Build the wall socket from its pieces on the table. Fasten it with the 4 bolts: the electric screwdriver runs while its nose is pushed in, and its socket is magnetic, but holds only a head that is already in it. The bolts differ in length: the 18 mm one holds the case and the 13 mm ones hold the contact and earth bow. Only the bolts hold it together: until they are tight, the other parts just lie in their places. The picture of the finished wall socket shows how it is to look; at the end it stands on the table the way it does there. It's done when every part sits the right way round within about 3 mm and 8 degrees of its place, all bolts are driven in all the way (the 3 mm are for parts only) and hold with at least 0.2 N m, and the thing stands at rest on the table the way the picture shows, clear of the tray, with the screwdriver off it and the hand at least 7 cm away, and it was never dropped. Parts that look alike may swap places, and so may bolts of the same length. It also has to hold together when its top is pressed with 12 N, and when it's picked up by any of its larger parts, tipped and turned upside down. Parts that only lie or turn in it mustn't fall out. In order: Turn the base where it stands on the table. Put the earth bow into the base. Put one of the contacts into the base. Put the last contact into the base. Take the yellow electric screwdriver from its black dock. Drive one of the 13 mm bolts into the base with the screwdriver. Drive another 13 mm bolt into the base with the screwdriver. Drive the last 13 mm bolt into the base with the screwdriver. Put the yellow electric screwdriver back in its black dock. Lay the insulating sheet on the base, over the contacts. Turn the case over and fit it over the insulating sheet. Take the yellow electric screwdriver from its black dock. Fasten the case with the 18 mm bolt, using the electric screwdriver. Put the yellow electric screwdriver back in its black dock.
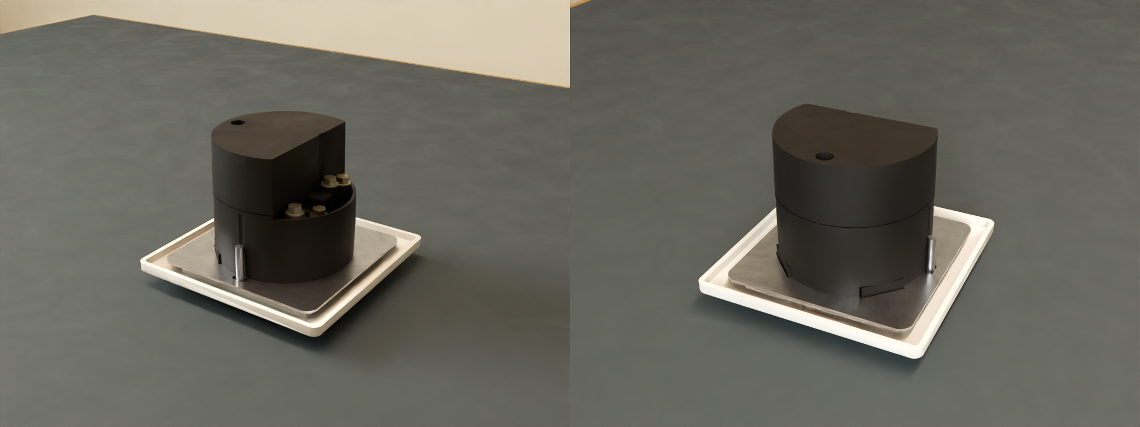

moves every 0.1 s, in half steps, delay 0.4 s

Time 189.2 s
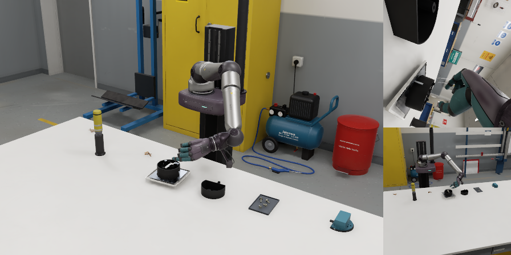C523 R490693637414534538457492410021t515520625i515570626m507543574r490540566l479539559e544627718

R479496513482500455500t501515495i502488495m500500497r500500497l501500497
R479498513482500455500t499491503i497515505m500500502r500500502l500500502
R479498513482500455500r500500502l500500502
R478498512482498455500i498513504
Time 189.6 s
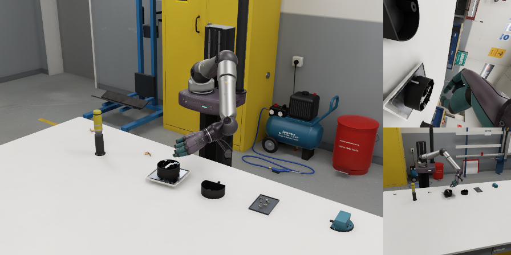C523 R487690638423553534456494410000t516537621i518550621m507543572r490540564l479539558e541616721

R478498512482498455500m500500502r500500501l500500502
R476502513483498457500l500500501
R479504513485500458500
R480508512486500465500
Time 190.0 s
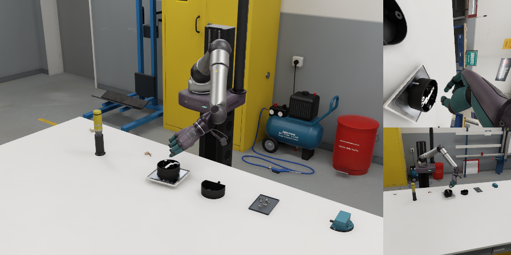C523 R484691640438573528455496411006t515532623i515561625m507543573r490540565l479539558e533604725

R486508509489500473500
R490510507493500482500
R496508504
R497506503
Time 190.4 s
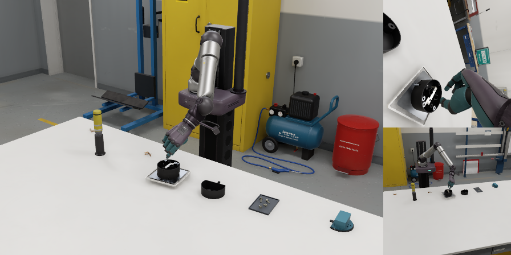C523 R482692641458588520455499411009t515529624i515564625m507543575r490540566l479539559e524596729

Re487500499
hold
hold
hold
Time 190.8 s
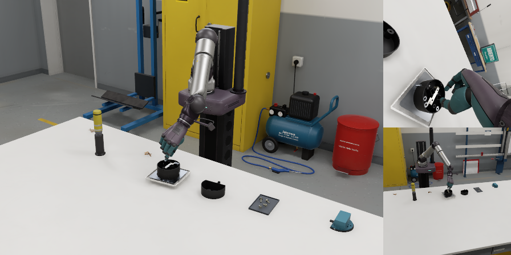C523 R481694641467593517455500411009t515529624i515564625m507543575r490540566l479539559e518594731

hold
hold
hold
hold
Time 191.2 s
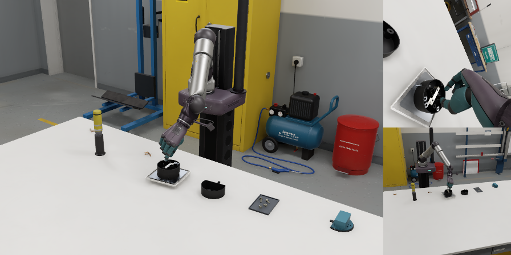C523 R480695641467593517455500411009t515529624i515564625m507543575r490540566l479539559e517594730

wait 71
R500504503
R499510504
R499520504
R499526504
R499528504
R500522503
R500512503
hold
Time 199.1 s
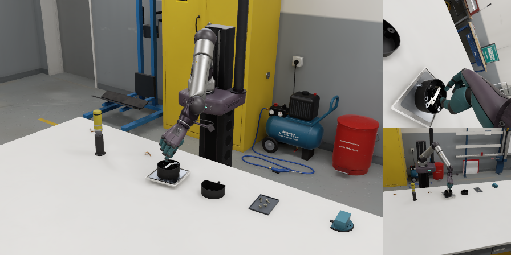C523 R480696642467593517455500411009t515529624i515564625m507543575r490540566l479539559e517594730

R500500503
hold
hold
hold
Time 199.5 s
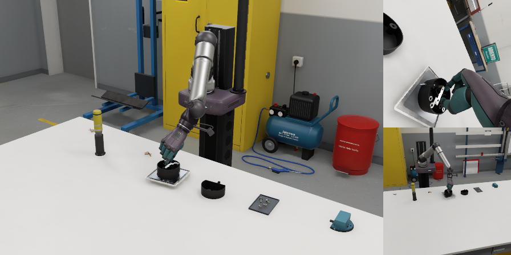C523 R480700642467593517455500411009t515529624i515564625m507543575r490540566l479539559e518596728

hold
R500500503
R500502503
R500504503
R500506503
R500508500
R500508500
R500506503
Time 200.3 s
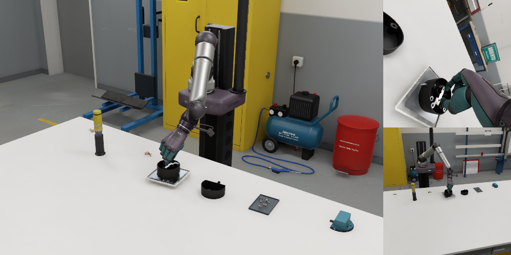C523 R480701642467593517455500411009t515529624i515564625m507543575r490540566l479539559e518596728

R499494504
R499494504
hold
hold
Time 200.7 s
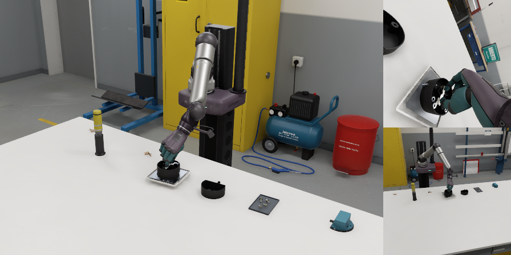C523 R481702641467593517455500411009t515529624i515564625m507543575r490540566l479539559e518597727

hold
hold
hold
hold
hold
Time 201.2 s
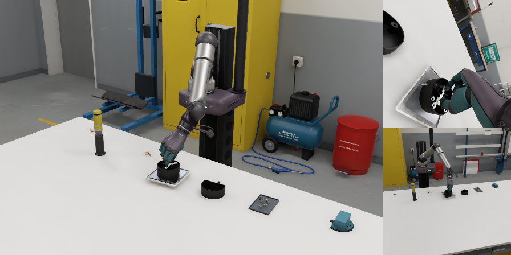C523 R480702642467593517455500411009t515529624i515564625m507543575r490540566l479539559e518597728

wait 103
R500494503
R500488503t500503500i500497500
R496480510499502499500t501505499i501494498m499500499
R491474519500506497500t501515496i502485495m500500497r500501498l500500498
R482474536498512496500t502523492i504478491r500500497l501500497
R474478553498520493500t502520492i503482492m500500497
R462490574497530492500t502513495i502489495m500500497r500500497l501501497
R453500590496538490500t501509497i501491497m500500497r500500497
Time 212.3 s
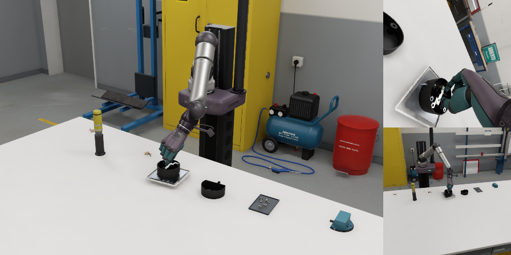C523 R480700642467593517455500411005t515532624i516561625m506543574r490540566l479539559e518596728

R446510603495542487500t499491503i498510504m500500503r500500502l500500502
R446512609495544487500m500499504r499501504l500499502
R445514610494544489500
R445514613494544489500m500501502r500500502l500500502
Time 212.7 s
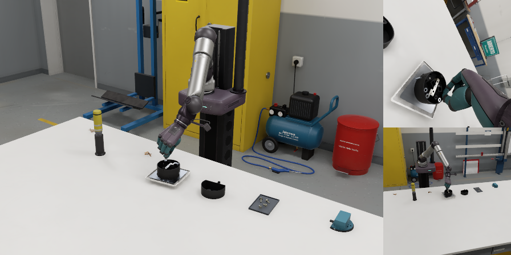C523 R478697647471594518449501414000t516542621i517551622m506543571r490540563l479539557e517592732

R445514613493544490500i500501500l500500502
R447516613491544489500
R451520603493540490500
R458528590494536492500
